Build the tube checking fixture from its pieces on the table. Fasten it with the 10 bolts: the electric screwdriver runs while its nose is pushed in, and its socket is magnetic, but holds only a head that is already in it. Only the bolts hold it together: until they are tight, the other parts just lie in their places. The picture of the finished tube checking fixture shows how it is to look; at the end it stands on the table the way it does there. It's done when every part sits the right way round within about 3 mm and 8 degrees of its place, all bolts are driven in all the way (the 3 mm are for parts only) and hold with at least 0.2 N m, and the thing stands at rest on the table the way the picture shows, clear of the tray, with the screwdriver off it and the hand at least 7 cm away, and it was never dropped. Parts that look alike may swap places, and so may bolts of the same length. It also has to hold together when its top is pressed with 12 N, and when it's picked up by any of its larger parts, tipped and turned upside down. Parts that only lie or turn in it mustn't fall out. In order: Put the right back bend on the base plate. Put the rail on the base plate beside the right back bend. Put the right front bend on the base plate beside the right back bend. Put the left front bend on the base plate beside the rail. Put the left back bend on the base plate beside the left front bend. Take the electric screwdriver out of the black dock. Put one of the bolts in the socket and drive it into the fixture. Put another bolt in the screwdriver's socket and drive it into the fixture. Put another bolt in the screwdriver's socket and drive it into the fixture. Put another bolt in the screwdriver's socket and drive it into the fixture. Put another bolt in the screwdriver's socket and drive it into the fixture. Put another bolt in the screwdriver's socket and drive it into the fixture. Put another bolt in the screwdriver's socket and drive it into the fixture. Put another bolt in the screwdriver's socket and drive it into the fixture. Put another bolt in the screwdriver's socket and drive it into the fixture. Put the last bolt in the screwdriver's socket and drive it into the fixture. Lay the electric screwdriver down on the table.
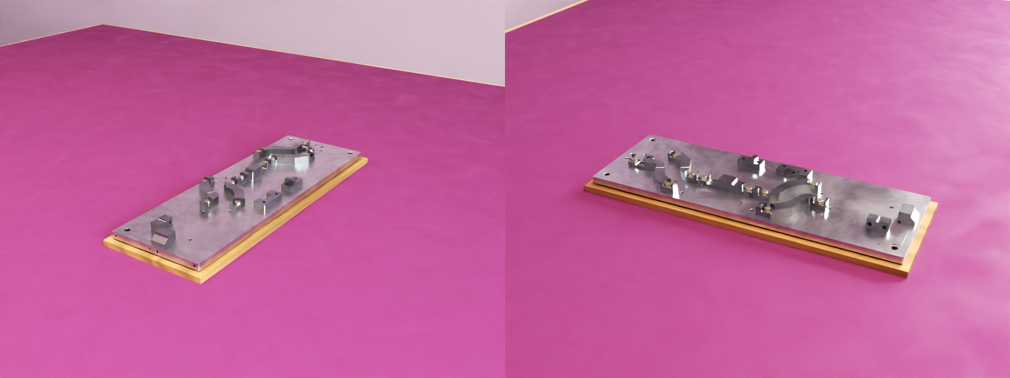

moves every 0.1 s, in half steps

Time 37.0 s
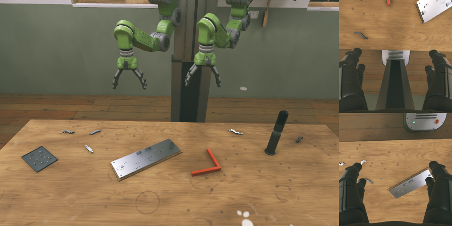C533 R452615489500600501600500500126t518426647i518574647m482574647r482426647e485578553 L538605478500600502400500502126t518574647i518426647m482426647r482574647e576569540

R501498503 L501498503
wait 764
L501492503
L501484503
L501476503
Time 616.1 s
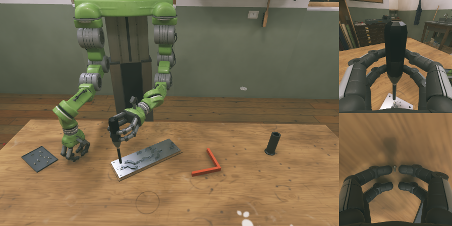C533 R391680430497600502447500415010t518487630i518513631m482512631r482487631e396619507 L449625408448514416415502553027t518521646i518478646m482478646r482521645e489632537

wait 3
Rt500504501i500496500m500496500r500505500
Rt500504500i500495500m500495500
Rt500504500m500495500r500505500
Rt500504500i500495500m500495500r500505500
Ri500495500m500495500r500504500
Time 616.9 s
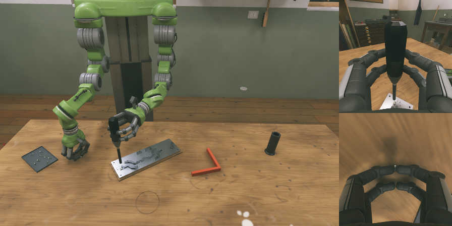C533 R391680430497600502447500415001t518492630i518508630m482508631r482492631e396619507 L449625408448514416415502553027t518521646i518478646m482478646r482521645e489632537

Rt500501501
Rt500500499i500497498m500497497r500503497
R501500503t500501498i500496497m500495496r500505496
R501494503
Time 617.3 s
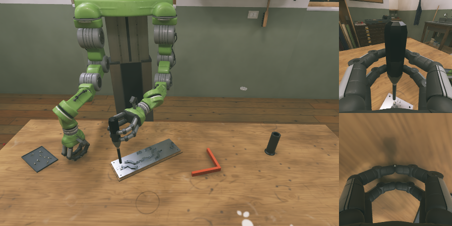C533 R391680430497600502447500415000t518492630i518507630m482506630r482494630e396619507 L449625408448514416415502553027t518521646i518478646m482478646r482521645e489632537

R501488503t500503499i500495498m500494497r500506497 Lm500542476
R501486503r500507497
R501486503t500504499i500495498m500493497
R501490503t500504498i500494497m500492496r500508496
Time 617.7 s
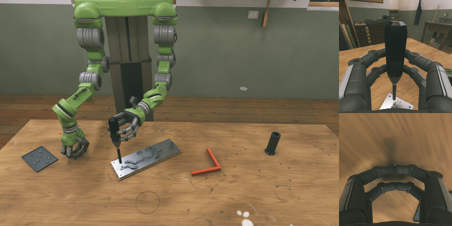C533 R391678430497600502447500415000t518493630i518506630m482506630r482494630e396618507 L449625408448514416415502553027t518521646i518478646m482478646r482521645e489632537

Rt500505497i500493495m500491495r500509495
Ri500491495m500490495r500510495
Rt501506496m500490494r500510494
hold
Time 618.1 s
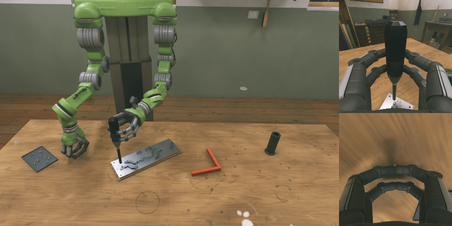C533 R391677430497600502447500415000t518493630i518506630m482506631r482494631e396618507 L449625408448514416415502553027t518521646i518478646m482478646r482521645e489632537

hold
hold
hold
hold
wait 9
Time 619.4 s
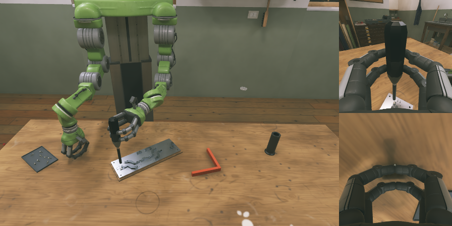C533 R391677430497600502447500415000t519493630i518506631m482506631r482494631e396618507 L449625408448514416415502553027t518521646i518478646m482478646r482521645e489632537

Rt499505497
Ri501491495 Li500544475
Ri501491494
Ri501491494
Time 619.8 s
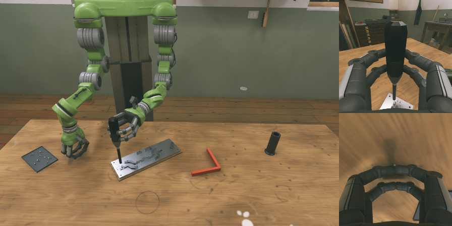C533 R391677430497600502447500415000t518493630i518506631m482506631r482494631e396618507 L449625408448514416415502553027t518521646i518478646m482478646r482521645e489632537

Ri501491494
Ri501491494
Ri501491494
Ri501491494
Ri501491494
Ri501491494 L498496504
R501496503499500497500i501491494 L492494507502502501500
R501496503496500494500i501491494 L482492510501504503500r500458475
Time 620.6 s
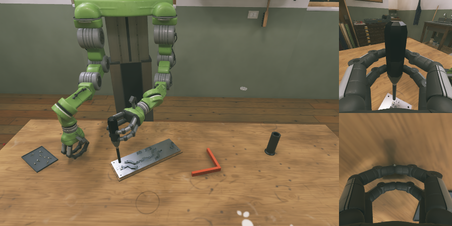C533 R391677430498600502447501415000t518493630i518506631m482506631r482494631e396618508 L447624409447515416416501554027t518521646i518478646m482478646r482521645e489631537

R501496503493500490500i501491494 L469488515502506505500
R501494503491498485500i501491494 L459484518503508508500
R499490502487498481500i501491494 L445482525505510509500
R501492503484500477500i501491494 L433480531504512511500
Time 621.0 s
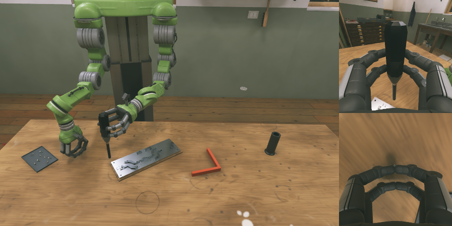C533 R391676429510599494448500415000t518493630i518506631m482506631r482494631e394619511 L437622412441514420419495559027t518521646i518478646m482478646r482521646e488631538

R501494503484500473500i501491494 L422478535505514513500
R501492503481500469500i501491494 L418474535507516514500
R501492503481500469500i501491494 L416476534507516514500
R501492503480500471500i501491494 L421480534505514513500
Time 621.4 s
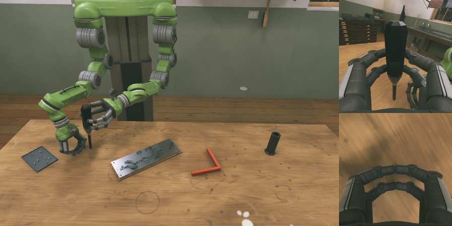C533 R392675429532593481448501415000t518493630i518506631m482506631r482494631e391621517 L418617419432510428427484567027t518521646i518478646m482478646r482521646e485629537

R499492502480500471500i501491494 L433486531503512512500
R501492503479500469500i501491494 L446490526502510510500
R502492501479500469500i501491494 L459500518503508508500
R502494501481500469500i501491494 L473504512502506505500t501470485
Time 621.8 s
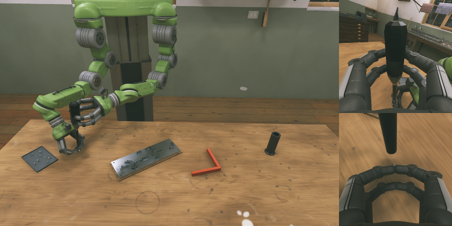C533 R393673428552579468448500415000t518493630i518506631m482506631r482494631e390624522 L407617424426507433433477571027t518521646i518478646m482478646r482521646e482629537

R502494501481500469500i501491494 L486506507501504503500
R502494501481500469500i501491494 L498508505
R501494503480500471500i501491494 L503506503t500470485
R501494503478500470500i501491494 L503502503
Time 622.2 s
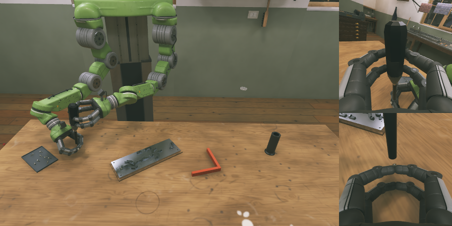C533 R393671428568561459448500415000t518493630i518506631m482506631r482494631e389626524 L405619424426507434434477571027t519521646i518478646m482478646r482521646e482630537

R504494502479500469500i501491494
R504494502481500469500i501491494
R504494502481500474500i501491494
R504496502484500477500i501491494
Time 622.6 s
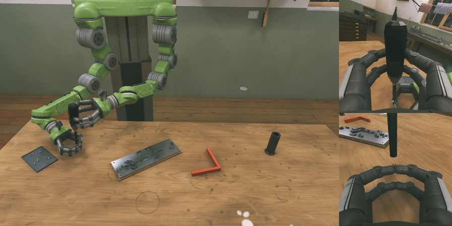C533 R394670427579539452448499415000t518493630i518506631m482506631r482494631e387629524 L405619424426507434434477571027t518521646i518478646m482478646r482521646e482630537

R504494502487500481500i501491494
R503494503490500484500i501491494
R501498503492500488500i501491494
R501498503494500493500i501491494
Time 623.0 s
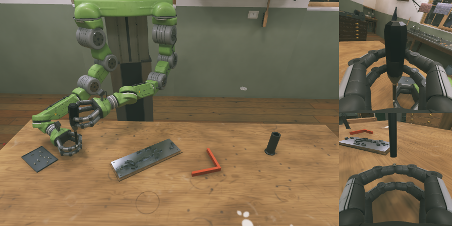C533 R394669427582526450448499415000t518493630i518506631m482506631r482494631e386631523 L405619424426507434434477571027t518521646i518478646m482478646r482521646e482630537

R501498503497500497500i501491494
Ri501491494
Ri501491494
Ri501491494
Ri501491494
Ri501491494
Ri501491494
Ri501491494
Ri501491494
Ri501491494
Ri501491494
Ri501491494
Ri501491494
Ri501491494
Ri501491494
Ri501491494
Ri501491494
Ri501491494
Ri501491494
Ri501491494
Ri501491494
Ri501491494
Ri501491494
Ri501491494
Ri501491494
Ri501491494
Ri501491494
Ri501491494
Ri501491494
Ri501491494
Ri501491494
Ri501491494
Ri501491494
Ri501491494
Ri501491494
Ri501491494
Ri501491494
Ri501491494
Ri501491494
R503496503t500508495i501488491m500486491r500514491
R504490502t500512492i501482486m500480486r500520486
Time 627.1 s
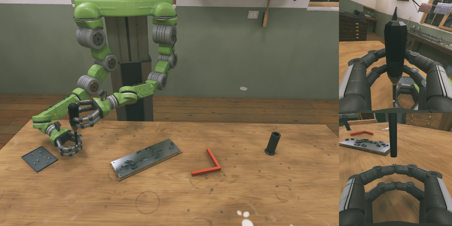C533 R394668427582525449448499415000t518493630i518506631m482506631r482494631e386631523 L405619424426507434434477571027t518521646i518478646m482478646r482521646e482630537

R502486501t500512491m500480485r500520485
R502484501t501512491i501481485r500521485
R504486502i501481485
R504488502i501481485
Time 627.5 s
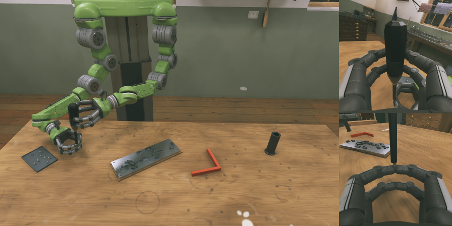C533 R395666427582525449448499415000t519494630i518506630m482506631r482494631e386631524 L405619424426507434434477571027t518521646i518478646m482478646r482521646e482630537

R504488502
R504486500
R504486500i501480485
R504486500t499510493i501484488m500483488r500517488
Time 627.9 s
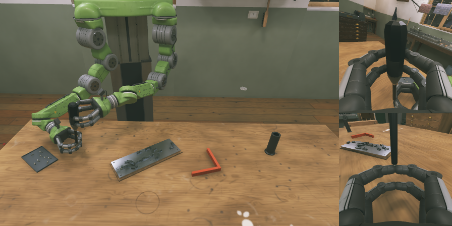C533 R395664427582525449448499415000t519494630i518506630m482506631r482494631e386630524 L406618424426506433434477571027t518521646i518478646m482478646r482521645e482630536

R504486500t499507496i501488492m500487492r500513492
Rt499505497i501491494m500490494r500510494
R502494501i501491495m500491495
Ri501491494m500490494
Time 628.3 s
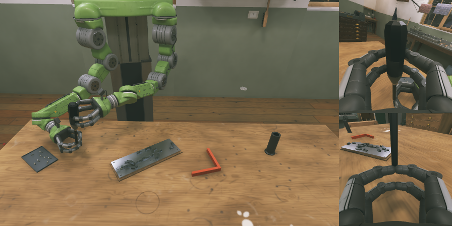C533 R396663427583525449448499415000t518493631i518506631m482506631r482494631e387630524 L406618424426506433434477571027t518521646i518478646m482478646r482521645e482630536

R501496503t500506496i501490493m500489493r500511493
R501500503i501489493m500488493r500512493
R501504503t501507495i501488492m500487492r500513492
R500504504i501487491
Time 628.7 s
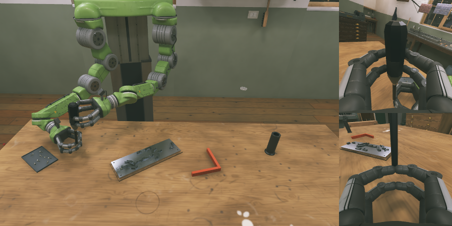C533 R395664427583525449448499415000t518493630i518506631m482506631r482494631e386630524 L406618424426507433434477571027t518521646i518478646m482478646r482521646e482630537

R498502504t500508495i501487491m500486491r500514491
Rt500508494i501486490m500485490r500515490 L501500503
Rt500509494i501485489
Ri501484489m500484489r500516489
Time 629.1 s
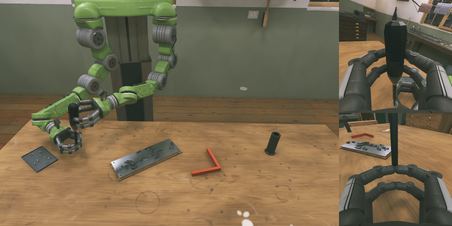C533 R395665427583525449448499415000t518493630i518506631m482506631r482494631e386630524 L405619424426507434434477571027t518521646i518478646m482478646r482521646e482630537

Rt500510493i501484488m500483488r500517488
Ri501483488m500482488r500518488
Rt500511493i501482487m500482487r500518487
Rt500511492i501482486m500481486r500519486
Rt500508495i501486491m500486491r500514491
Rt500502499i500496498m500495498r500505498
Rt500499500i500501500m500501500r500499500
Rt500498500i500502500 Li500544474m500543475
Rt500497500i500503500m500502500r500498500
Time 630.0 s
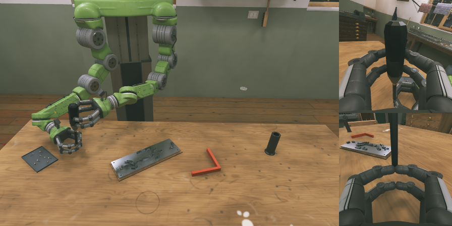C533 R395665427583525449448499415000t518492631i518507631m482507631r482493631e386630524 L405619424426507433434477571027t518521646i518478646m482478646r482521646e482630537

Rt500497500i500503500m500502500r500498500
Rt500496500i500505500m500504500r500496500
Rt500498500i500505500
Ri500505500
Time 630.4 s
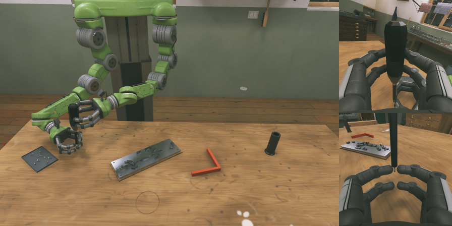C533 R395664427583525449448499415007t518488631i518511631m482510631r482489631e386630524 L405619424426507434434477571027t518521646i518478646m482478646r482521646e482630537

Ri500502500
hold
Ri500499500
hold
R503500503m500501499r500499499
R503504503
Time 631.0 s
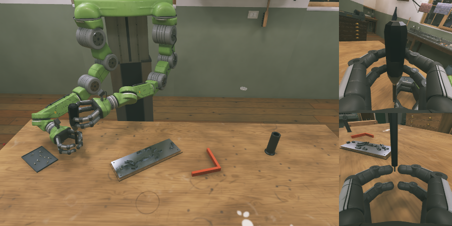C533 R395665427583525449448499415007t518488631i518512631m482511631r482489631e386630524 L405619424426507434434477571027t518521646i518478646m482478646r482521646e482630537

R500508504m500500499r500500499
R498510504
R498514504
R497516503
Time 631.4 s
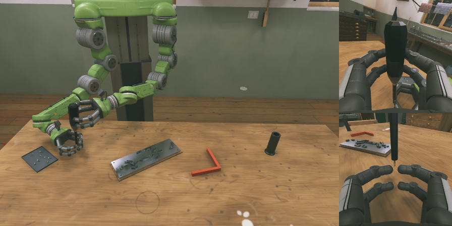C533 R395668427583525449448499415007t518488631i518512631m482512631r482488631e386631524 L405619424426507434434477571027t518521646i518478646m482478646r482521646e482630537

R498510504
hold
hold
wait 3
Lr500458476
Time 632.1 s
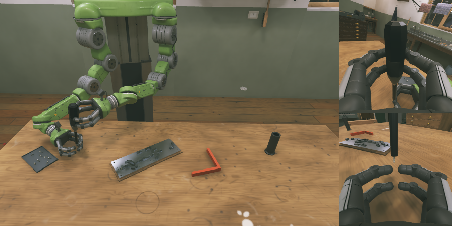C533 R394669428583525449448499415007t518488631i518512631m482512630r482488631e386632523 L405619424426507434434477571027t518521646i518478646m482478646r482521646e482630537

hold
hold
hold
hold
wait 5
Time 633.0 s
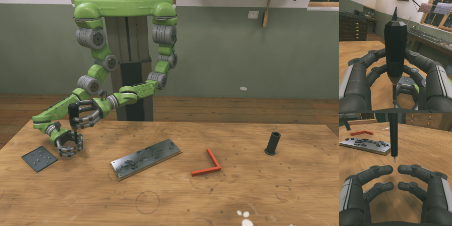C533 R394669428583525449448499415007t518488631i518512631m482512630r482488631e386632523 L405619424426507434434477571027t518521646i518478646m482478646r482521646e482630537

hold
hold
hold
hold
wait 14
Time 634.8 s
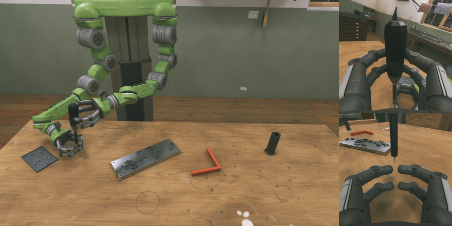C533 R394669428583525449448499415007t518488631i518512631m482512630r482488631e386632523 L405619424426507434434477571027t518521646i518478646m482478646r482521646e482630537

hold
Li501544474m501543475
Li501544474m501543475
Li501544474m501543475
Li501544474m501543475
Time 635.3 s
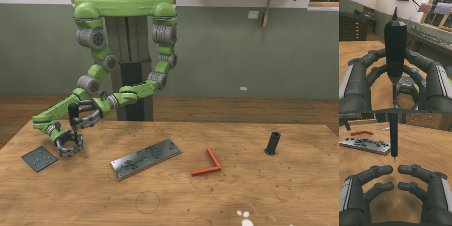C533 R394669428583525449448499415007t518488631i518512631m482512630r482488631e386632523 L405619424426507434434477571027t518521646i518478646m482478646r482521646e482630537

Li501544474m501543475
Li501544474m501543475
Li501544474m501543475
Li501544474m501543475
Li501544474m501543475
Li501544474m501543475
Li501544474m501543475r501459476
Li501544474m501543475r501459476
Li501544474m501543475r501459476
Li501544474m501543475r501459476
Li501544474m501543475r501459476
Li501544474m501543475r501459476
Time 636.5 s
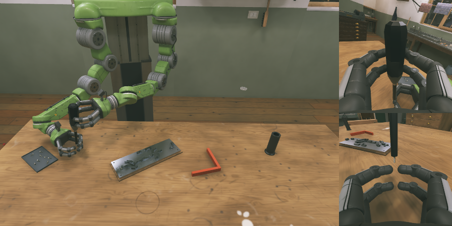C533 R394669428583525449448499415007t518488631i518512631m482512630r482488631e386632523 L405619424426507434434477571027t518521646i518478646m482478646r482521646e482630537

Li501544474m501543475r501459476
Li501544474m501543475r501459476
Li501544474m501543475r501459476
Li501544474m501543475r501459476
Li501544474m501543475r501459476
Li501544474m501543475r501459476
Li501544474m501543475r501459476
Li501544474m501543475r501459476
Li501544474m501543475r501459476
Li501544474m501543475r501459476
Li501544474m501543475r501459476
Li501544474m501543475r501459476
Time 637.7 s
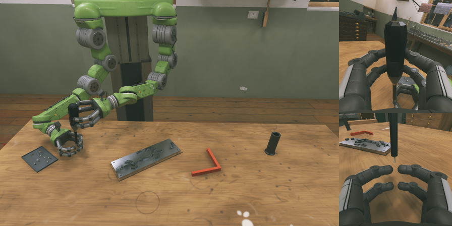C533 R394669428583525449448499415007t518488631i518512631m482512630r482488631e386632523 L405619424426507434434477571027t518521646i518478646m482478646r482521646e482630537

Li501544474m501543475r501459476
Li501544474m501543475r501459476
Li501544474m501543475r501459476
Li501544474m501543475r501459476
Li501544474m501543475r501459476
Li501544474m501543475r501459476
Li501544474m501543475r501459476
Li501544474m501543475r501459476
Li501544474m501543475r501459476
